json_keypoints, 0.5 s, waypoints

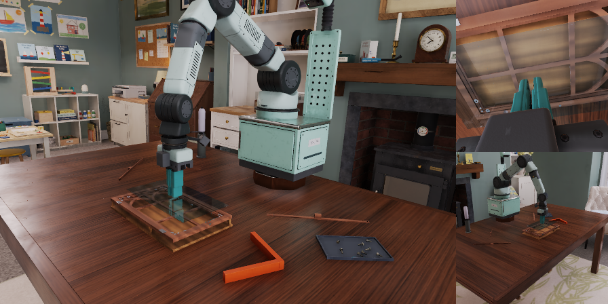R 470 -8 78, 0 0 -100, -2 -100 0, 7. Camera 949 649 395, -70 -67 -25, -70 71 3
{"arm": {"points": [470.5, -7.5, 198.2, 470.6, 5.9, 78.1, 469.9, -21.2, 78.2]}}

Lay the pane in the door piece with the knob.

{"arm": {"points": [479.8, -27.3, 173.9, 479.8, -17.7, 53.9, 479.3, -37.7, 54.0]}}
